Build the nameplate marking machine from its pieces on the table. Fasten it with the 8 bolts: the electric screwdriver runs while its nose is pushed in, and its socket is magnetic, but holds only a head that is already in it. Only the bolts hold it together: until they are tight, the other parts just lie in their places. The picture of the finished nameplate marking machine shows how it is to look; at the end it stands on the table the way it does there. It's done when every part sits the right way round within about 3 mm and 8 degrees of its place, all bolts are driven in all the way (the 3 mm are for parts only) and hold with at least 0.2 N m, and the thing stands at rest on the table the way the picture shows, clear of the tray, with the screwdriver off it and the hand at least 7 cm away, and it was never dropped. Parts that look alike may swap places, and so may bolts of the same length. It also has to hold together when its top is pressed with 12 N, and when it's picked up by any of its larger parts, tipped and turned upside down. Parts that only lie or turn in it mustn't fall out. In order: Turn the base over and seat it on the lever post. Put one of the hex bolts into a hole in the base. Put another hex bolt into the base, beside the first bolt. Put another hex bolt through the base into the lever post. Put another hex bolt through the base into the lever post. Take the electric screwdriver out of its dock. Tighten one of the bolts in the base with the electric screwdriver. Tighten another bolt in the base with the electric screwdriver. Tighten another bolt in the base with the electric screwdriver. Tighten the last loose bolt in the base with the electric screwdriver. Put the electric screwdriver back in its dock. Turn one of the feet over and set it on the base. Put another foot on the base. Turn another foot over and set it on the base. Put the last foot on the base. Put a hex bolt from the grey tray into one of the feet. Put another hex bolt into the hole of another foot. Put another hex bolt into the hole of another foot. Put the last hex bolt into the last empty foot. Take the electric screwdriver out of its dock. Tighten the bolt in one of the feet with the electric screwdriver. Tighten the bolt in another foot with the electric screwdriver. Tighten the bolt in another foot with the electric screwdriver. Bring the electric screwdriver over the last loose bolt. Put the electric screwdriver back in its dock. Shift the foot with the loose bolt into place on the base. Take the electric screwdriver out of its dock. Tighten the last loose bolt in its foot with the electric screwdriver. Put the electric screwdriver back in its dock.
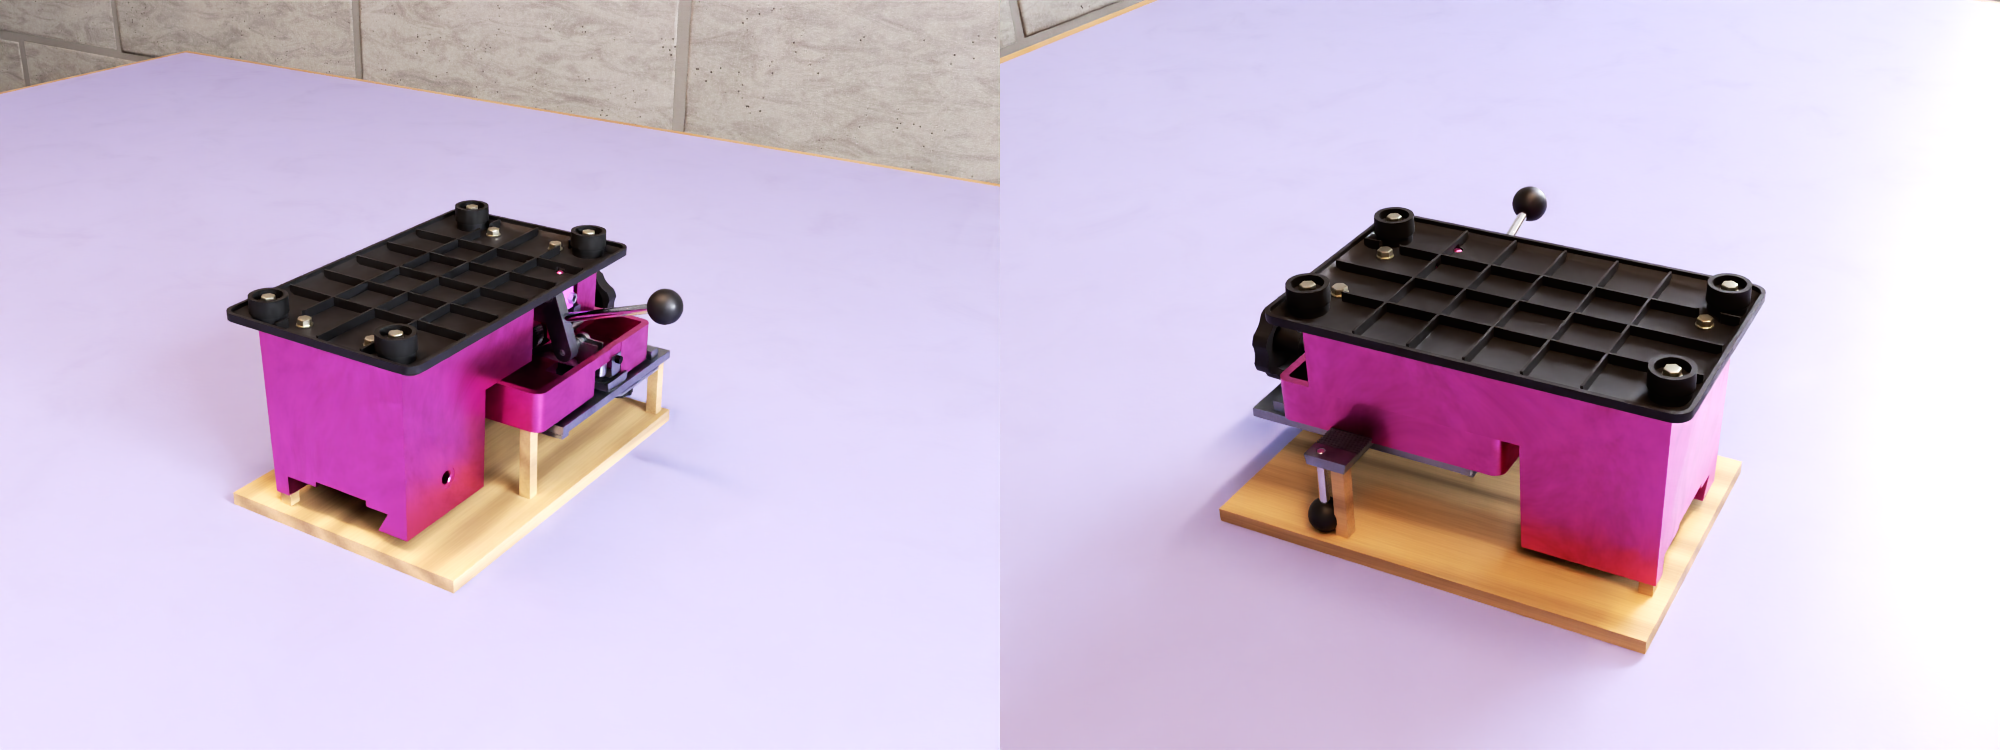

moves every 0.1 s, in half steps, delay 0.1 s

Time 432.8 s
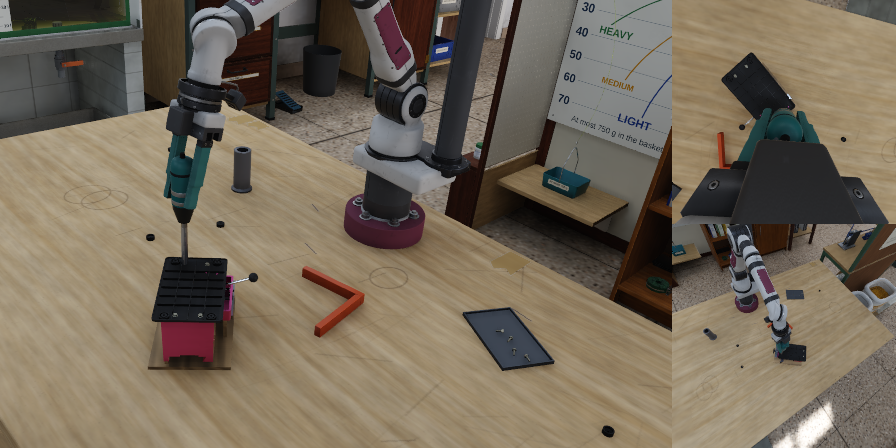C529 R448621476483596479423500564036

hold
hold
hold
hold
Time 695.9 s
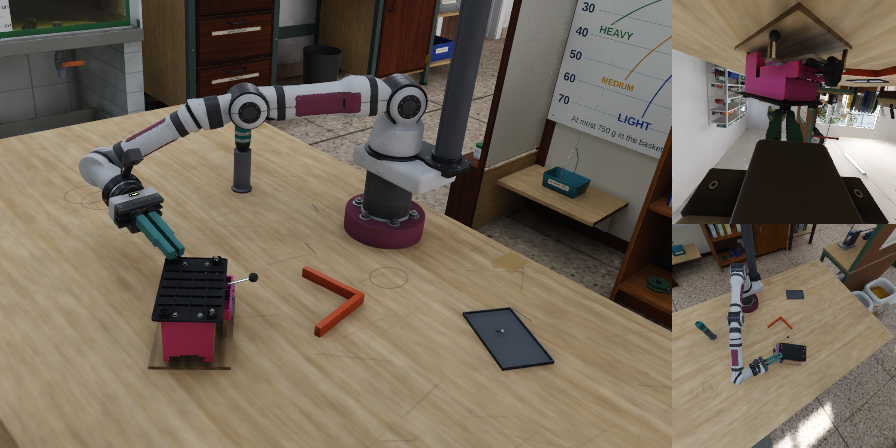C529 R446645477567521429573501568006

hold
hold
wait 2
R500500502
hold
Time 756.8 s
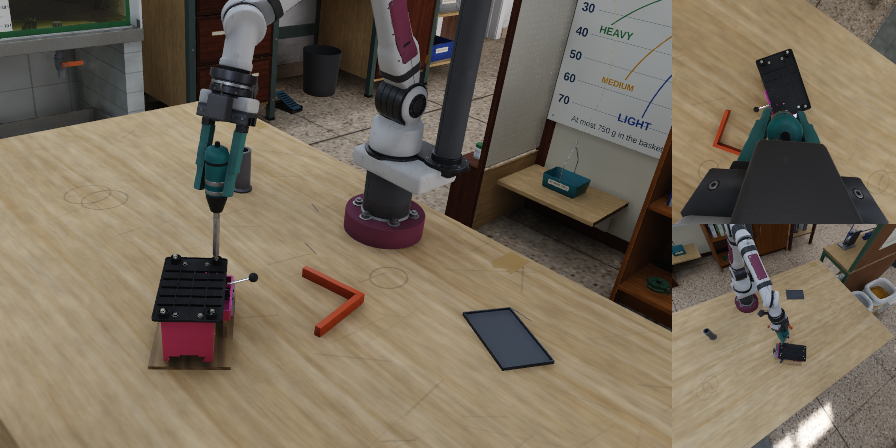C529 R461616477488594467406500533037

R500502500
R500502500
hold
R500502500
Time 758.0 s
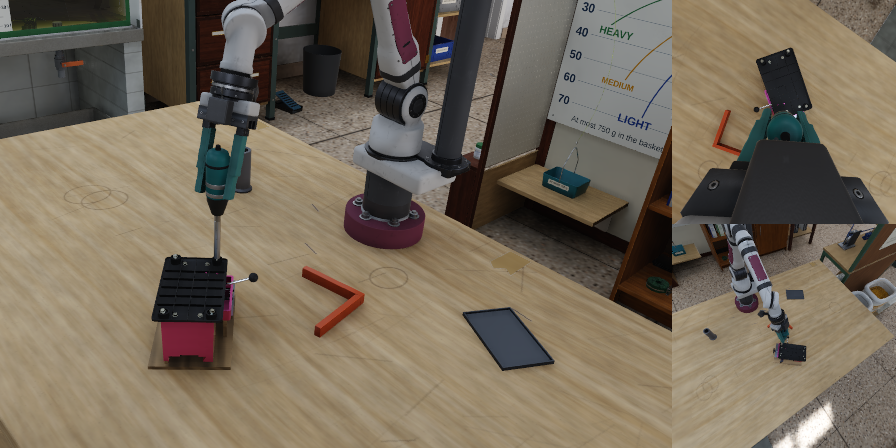C529 R461618477488594467406500533037

R500506500
R500506500
hold
R498506500
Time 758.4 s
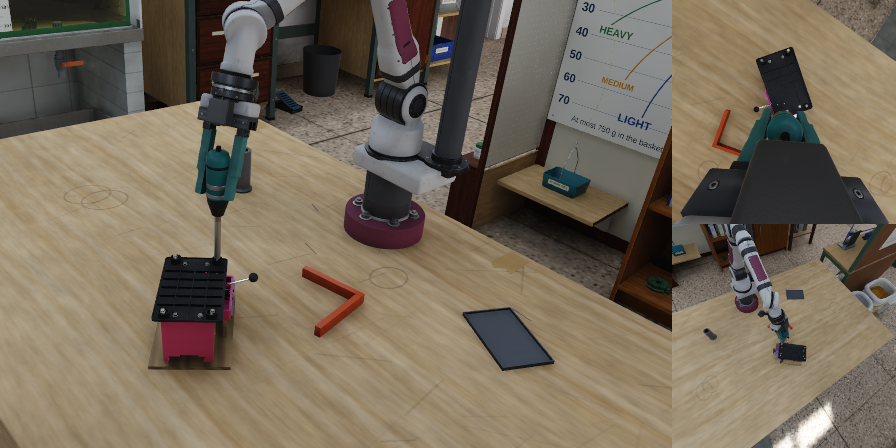C529 R461618477488594467406500533037

hold
R500508500
hold
hold
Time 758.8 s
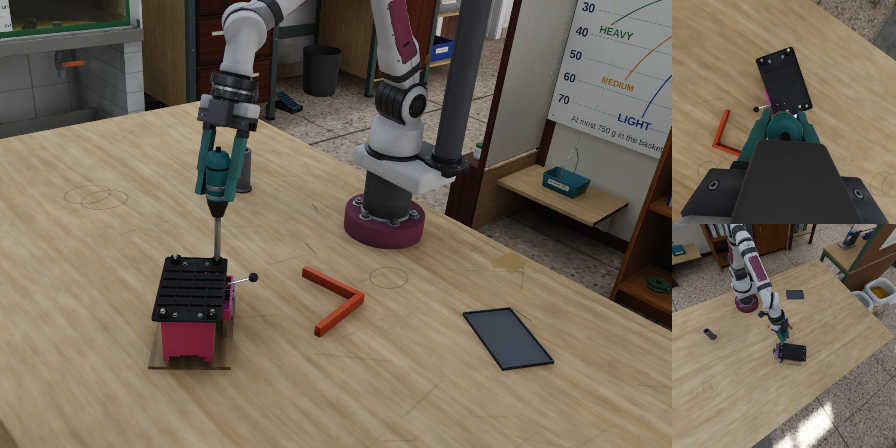C529 R461618477488594467406500534037

hold
hold
hold
hold
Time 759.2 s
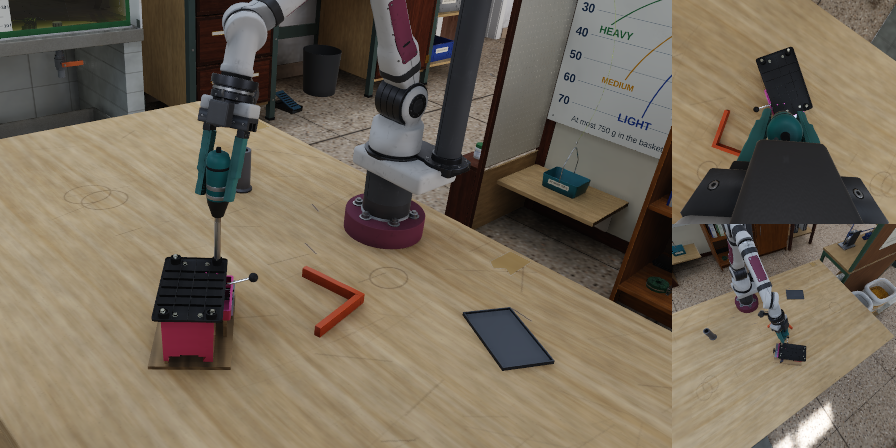C529 R461618477488594467406500533037

hold
hold
hold
R498506500
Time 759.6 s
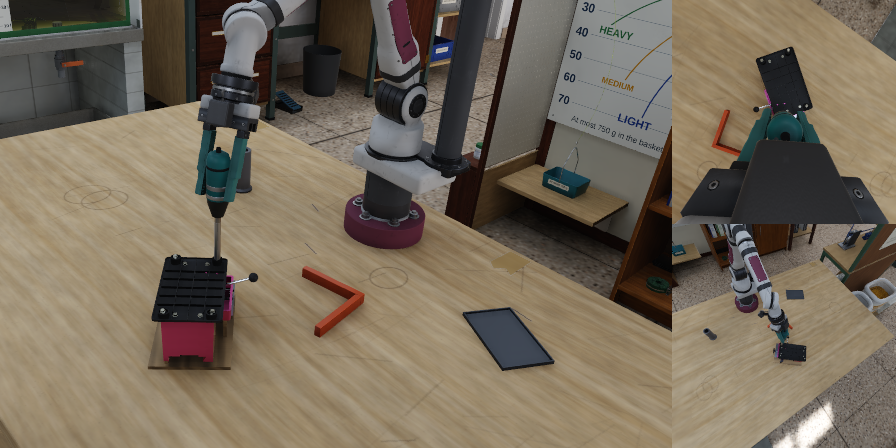C529 R461619477488594467406500533037

hold
R498508500
R500508500
hold
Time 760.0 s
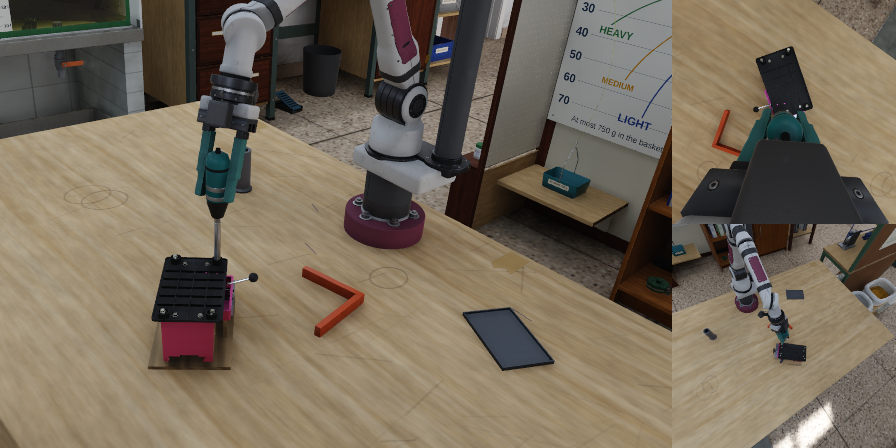C529 R461619477488594467406500533037

hold
R500508500
R500508498
hold
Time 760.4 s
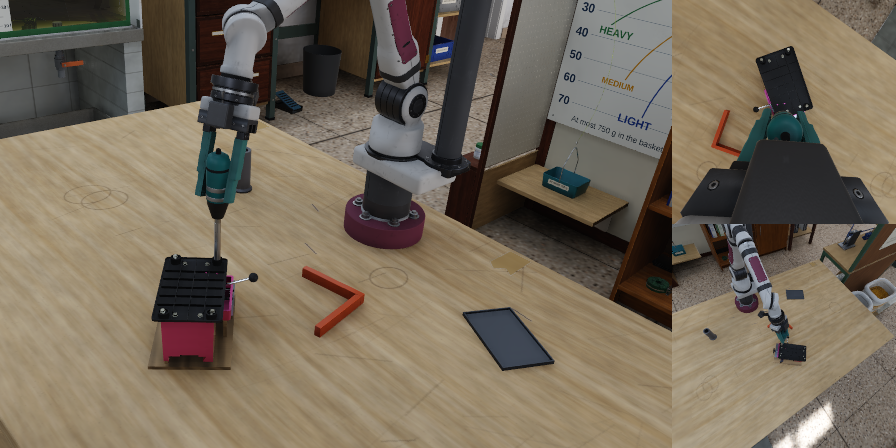C529 R461619477488594467406500533037

hold
hold
hold
hold
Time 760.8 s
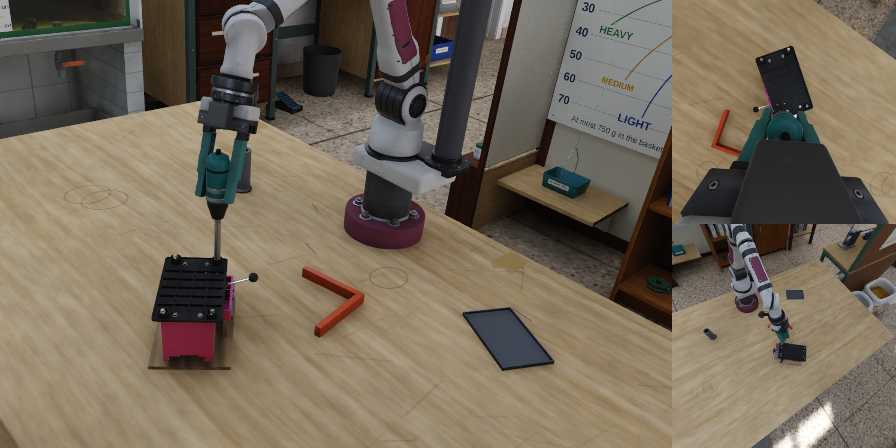C529 R461619477488594467406500533037

hold
hold
hold
hold
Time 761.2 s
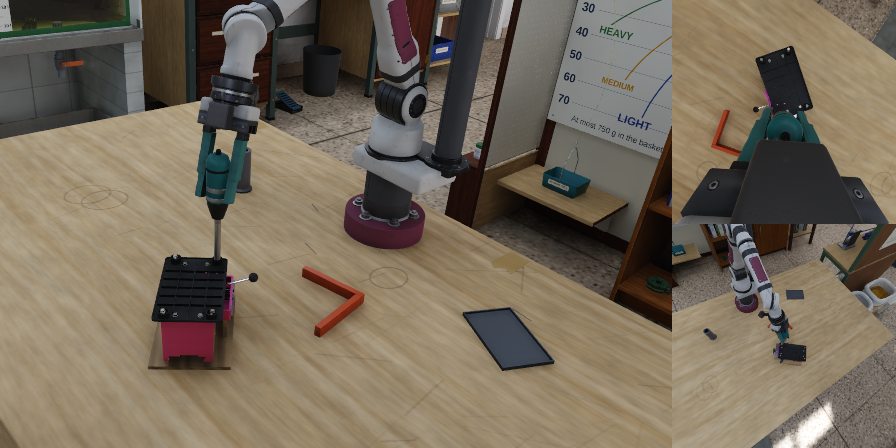C529 R461619477488594467406500533037

hold
hold
hold
hold
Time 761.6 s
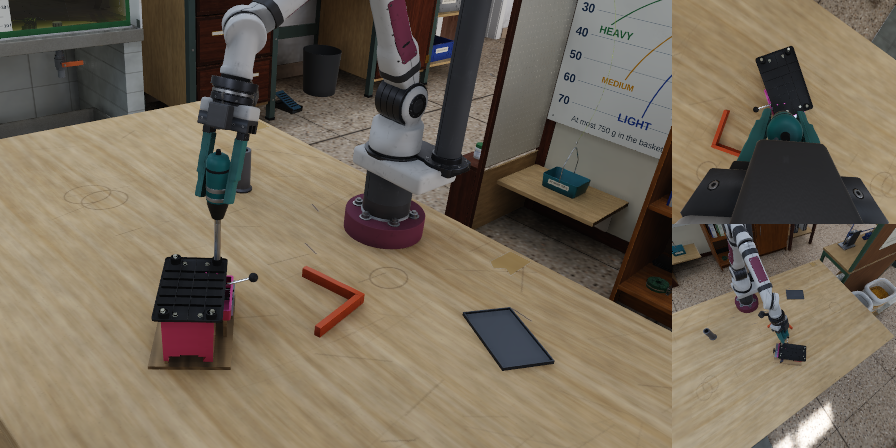C529 R461619477488594467406500533037

hold
hold
hold
hold
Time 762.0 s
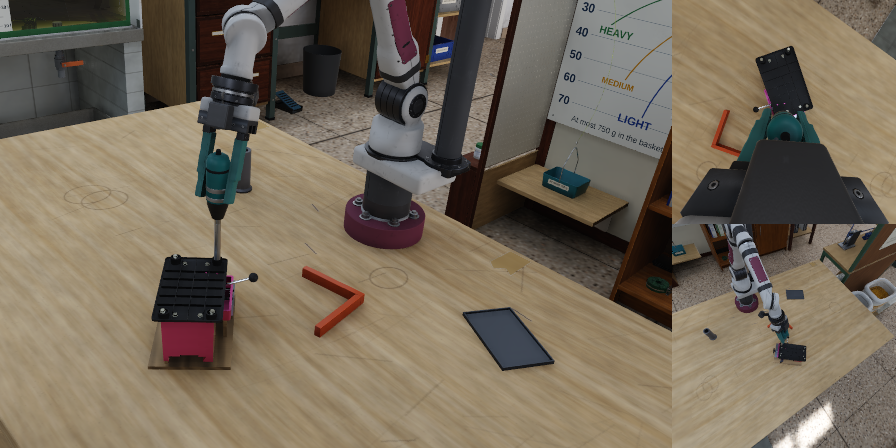C529 R461619477488594467406500533037

hold
hold
hold
hold
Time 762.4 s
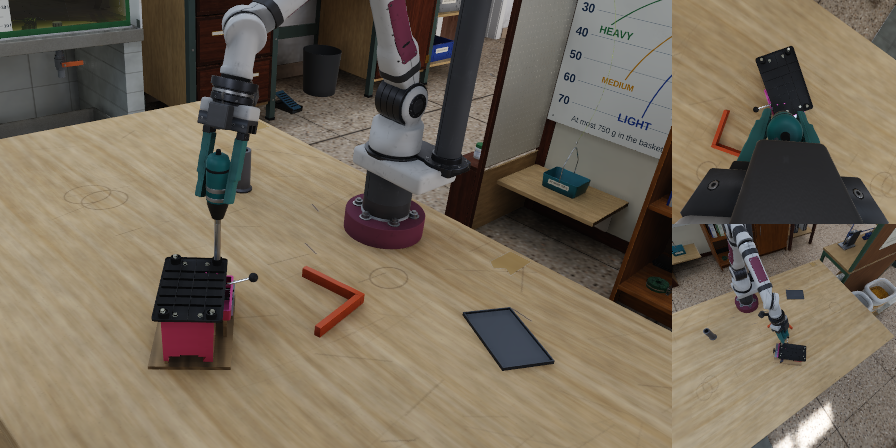C529 R461619477488594467406500533037

hold
hold
hold
hold
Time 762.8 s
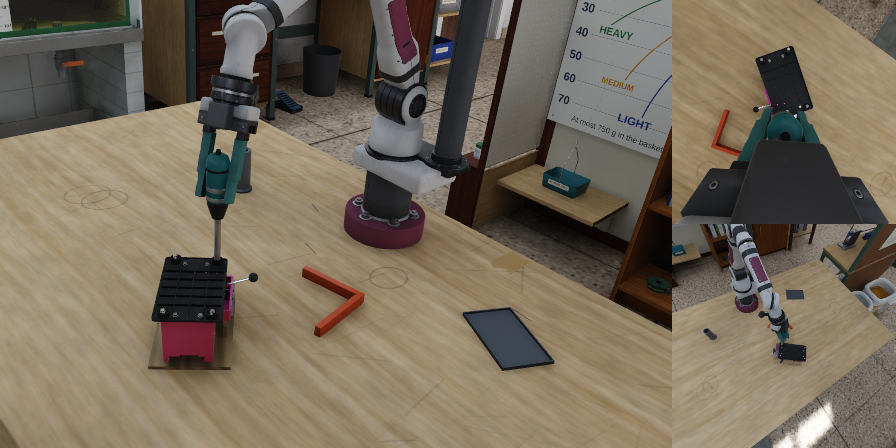C529 R461619477488594467406500533037

hold
hold
hold
hold
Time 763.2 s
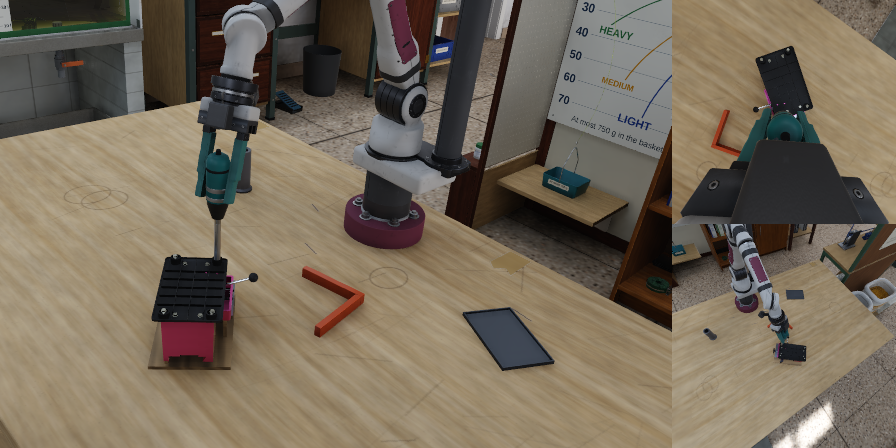C529 R461619477488594467406500533037

hold
hold
hold
hold
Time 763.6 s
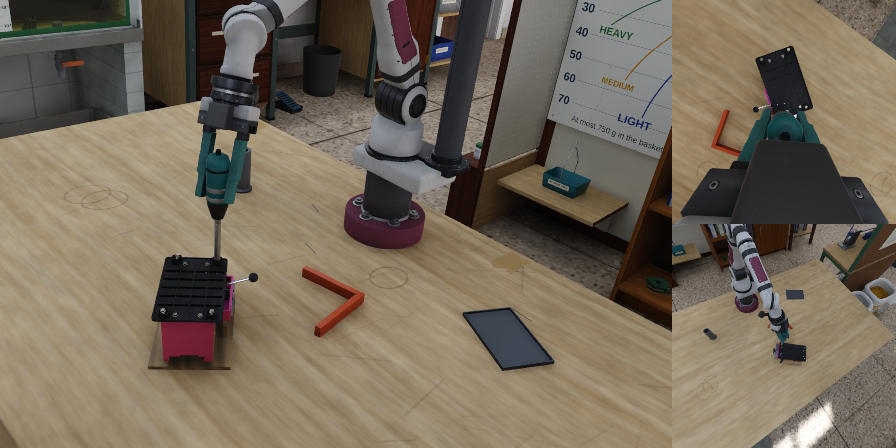C529 R461619477488594467406500533037

hold
hold
hold
hold
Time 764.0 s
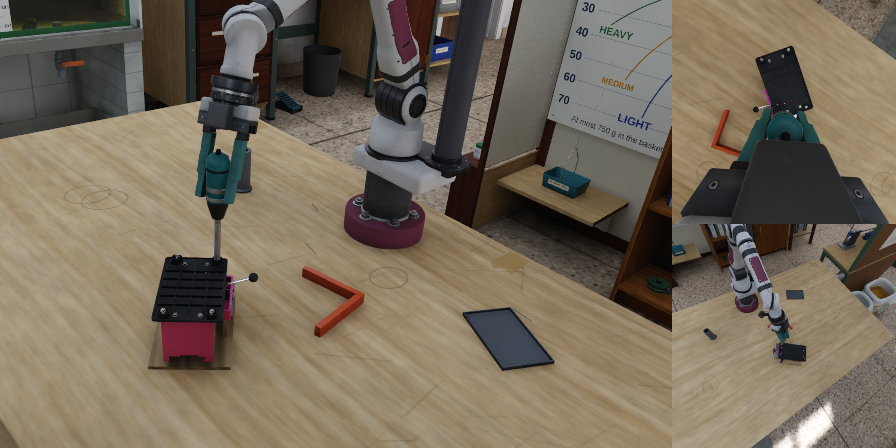C529 R461619477488594467406500534037

hold
hold
hold
hold
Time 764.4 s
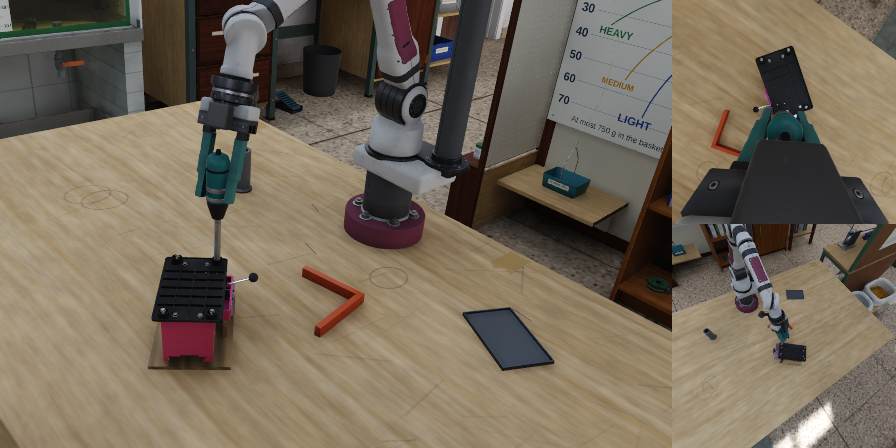C529 R461619477488594467406500533037

hold
hold
hold
hold
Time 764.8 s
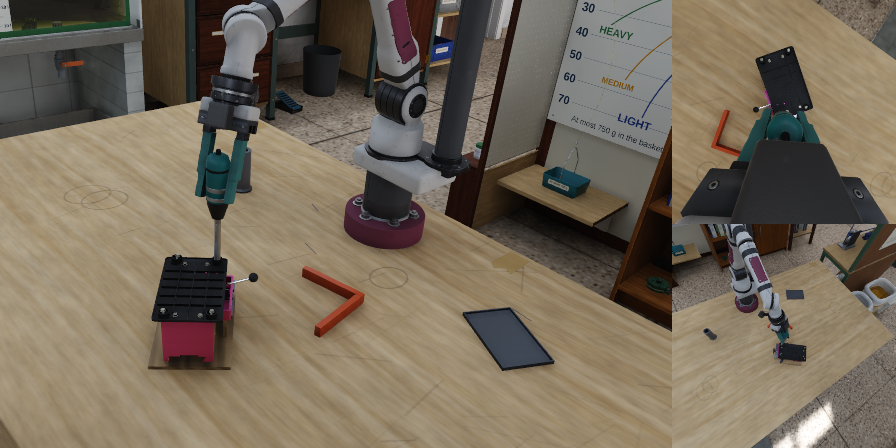C529 R461619477488594467406500534037

hold
hold
hold
hold
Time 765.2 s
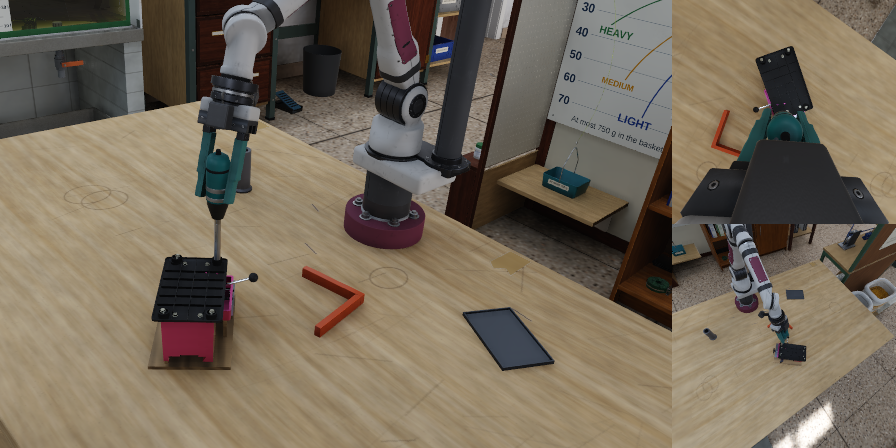C529 R461619477488594467406500534037

hold
hold
hold
hold
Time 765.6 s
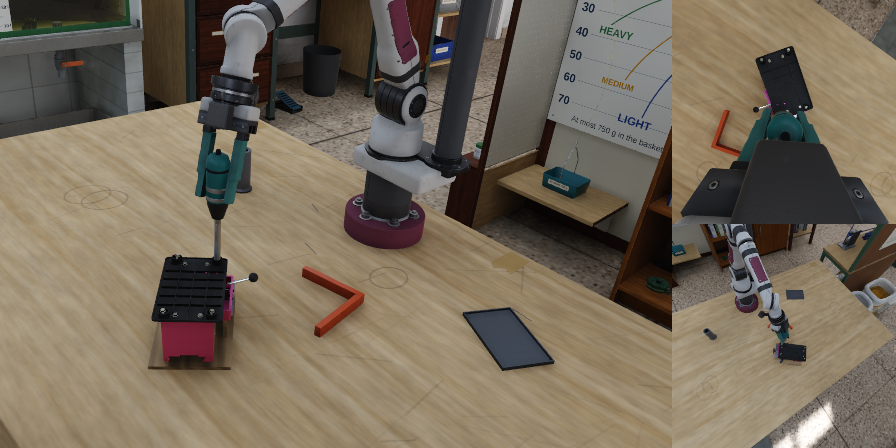C529 R461619477488594467406500534037

hold
hold
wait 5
R500502500
R500490500
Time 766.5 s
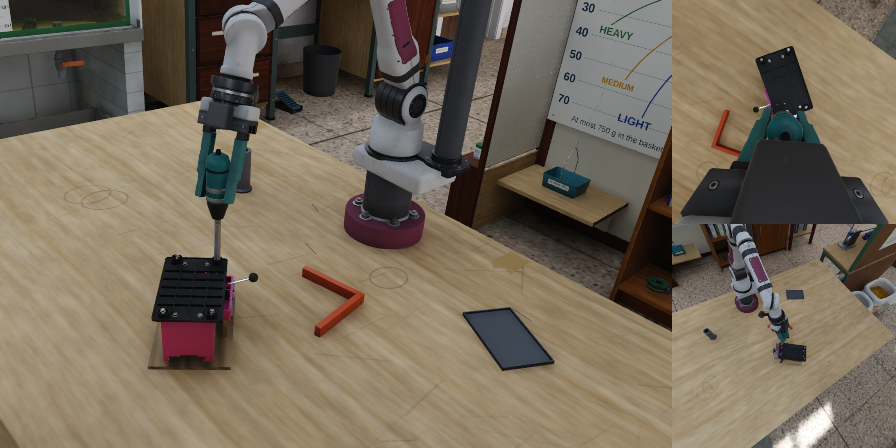C529 R461619477488594467406500534037

R500476494
R502460476
R502450452
R505458422498500500500
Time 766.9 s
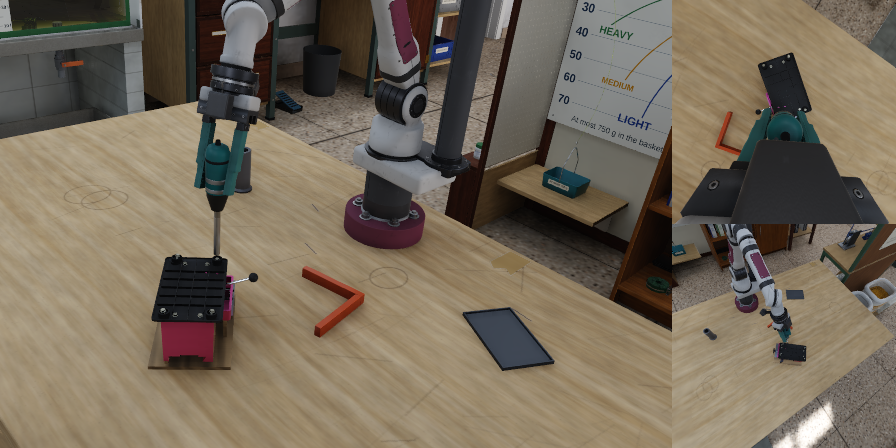C529 R462613473488594468406500534037

R507470402
R509484396
R509494400
R507504414
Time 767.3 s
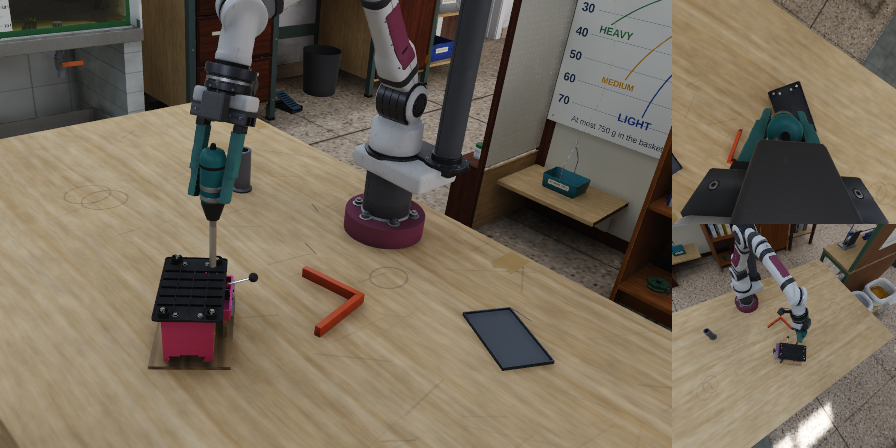C529 R463608454488594468406500534037

R503510430
R503514450
R502516470
R502514486
